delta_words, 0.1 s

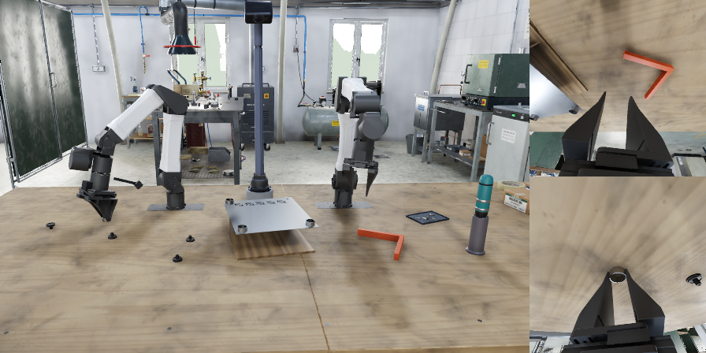R -513 488 1249, -18 96 -21, 75 0 -66, 25. L 274 361 1125, -11 96 -24, 94 2 -34, 38. Camera 502, 0 27 96, 100 0 0

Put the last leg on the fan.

R right 2 up 14 near 5 ccw 1 close 1 L tipaway 0 close 1
